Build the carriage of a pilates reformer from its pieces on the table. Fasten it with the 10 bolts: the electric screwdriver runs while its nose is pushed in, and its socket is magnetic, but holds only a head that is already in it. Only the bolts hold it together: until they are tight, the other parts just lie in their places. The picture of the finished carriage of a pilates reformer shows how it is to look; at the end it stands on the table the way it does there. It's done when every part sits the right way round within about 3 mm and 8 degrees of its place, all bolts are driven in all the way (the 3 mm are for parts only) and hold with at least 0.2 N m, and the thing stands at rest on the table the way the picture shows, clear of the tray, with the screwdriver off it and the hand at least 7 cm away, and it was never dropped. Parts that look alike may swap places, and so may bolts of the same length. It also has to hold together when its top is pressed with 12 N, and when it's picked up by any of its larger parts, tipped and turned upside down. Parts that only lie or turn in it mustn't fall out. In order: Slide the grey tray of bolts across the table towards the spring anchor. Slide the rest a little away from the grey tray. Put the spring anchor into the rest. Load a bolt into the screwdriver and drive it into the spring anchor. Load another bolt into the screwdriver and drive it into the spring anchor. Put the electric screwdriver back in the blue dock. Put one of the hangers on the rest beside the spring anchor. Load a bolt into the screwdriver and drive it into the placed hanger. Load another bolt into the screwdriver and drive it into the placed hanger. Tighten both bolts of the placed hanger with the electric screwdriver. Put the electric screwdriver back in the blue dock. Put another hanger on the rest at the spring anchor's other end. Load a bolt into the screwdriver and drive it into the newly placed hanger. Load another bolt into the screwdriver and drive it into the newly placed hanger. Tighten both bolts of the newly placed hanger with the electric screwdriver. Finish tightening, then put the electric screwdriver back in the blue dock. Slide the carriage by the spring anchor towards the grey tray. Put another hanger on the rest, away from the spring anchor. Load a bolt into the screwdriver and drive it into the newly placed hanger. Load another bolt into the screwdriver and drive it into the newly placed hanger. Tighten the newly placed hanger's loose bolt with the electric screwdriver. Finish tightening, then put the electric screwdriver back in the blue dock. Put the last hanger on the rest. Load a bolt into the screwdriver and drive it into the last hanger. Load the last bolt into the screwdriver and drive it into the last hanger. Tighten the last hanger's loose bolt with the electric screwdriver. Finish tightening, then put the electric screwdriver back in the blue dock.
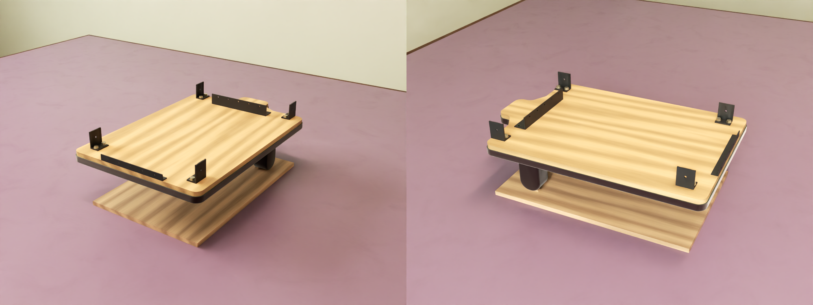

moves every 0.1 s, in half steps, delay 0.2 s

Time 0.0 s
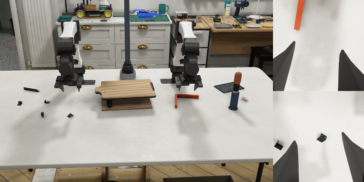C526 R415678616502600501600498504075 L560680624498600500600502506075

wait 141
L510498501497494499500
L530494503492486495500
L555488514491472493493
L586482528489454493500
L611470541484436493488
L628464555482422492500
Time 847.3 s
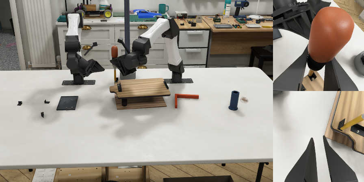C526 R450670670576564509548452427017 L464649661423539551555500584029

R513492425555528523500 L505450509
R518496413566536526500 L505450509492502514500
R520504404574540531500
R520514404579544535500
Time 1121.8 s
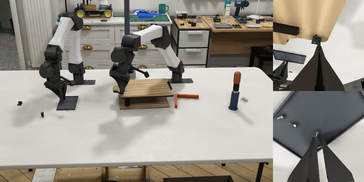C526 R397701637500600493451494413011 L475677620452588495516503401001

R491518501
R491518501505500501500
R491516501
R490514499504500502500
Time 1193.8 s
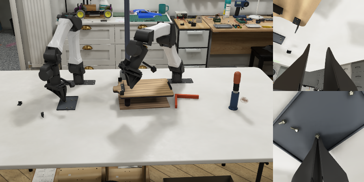C526 R399703637506600495451499413002 L488665609445581481549513413028

L592412439518422550503
L601402447516424551500
L610396458513428550503
L615392471512430548500
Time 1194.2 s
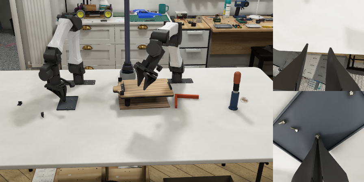C526 R399703637506600495451499413002 L503659598442574467574531440034

L621392484512434548500
L625396503513436546500
L627402522517440544505
L626408539517442544500
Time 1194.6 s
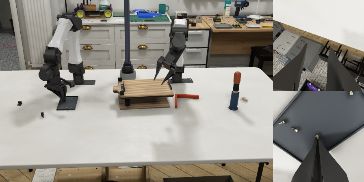C526 R399703637506600495451499413002 L526647591444565449582551475037

L625410549517444544503
L620416561518446545500
L617420568518446545503
L612426575519446547500
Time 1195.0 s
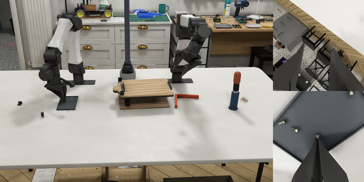C526 R399703637506600495451499413002 L546637593450560438577563499045

L610436584520446549503
L605442591520444553500
L603450595520442558503
L596458594521442562500
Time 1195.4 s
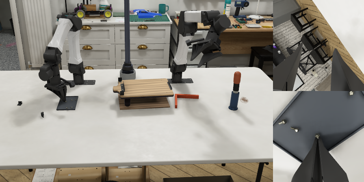C526 R399703637506600495451499413002 L567628601459556427562575523051

L591466590521442567504
L590486577522444573500
L592514562526444580503
L594534549527446584500
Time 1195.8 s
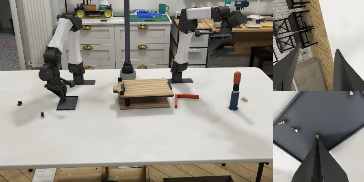C526 R399703637506600495451499413002 L587624613470553421533584544058

L595542539522448584503
L596550532519450584500
L599564525520452588500
L599576522518454589500
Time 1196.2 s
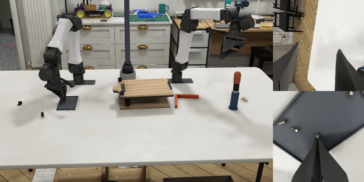C526 R399703637506600495451499413002 L603628621476553418492583556064

L599584518516454590505
L596594517516456590500
L593602515514458590503
L588612515514458590500
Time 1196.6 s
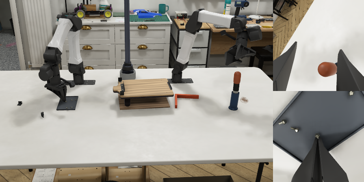C526 R399703637506600495451499413002 L617638626475552418450565556069

L582624517514458590500
L575624516513460588500
L567616516511464582500
L557598513509468569500
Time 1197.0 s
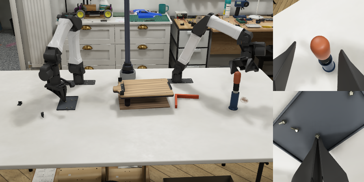C526 R399703637506600495451499413002 L629655629472548417419534548072

L544572511504476554500
L530548508502482538500
hold
hold
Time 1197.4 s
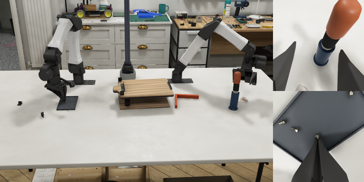C526 R399703637506600495451499413002 L637669632469544416407503536072

hold
hold
hold
hold
hold
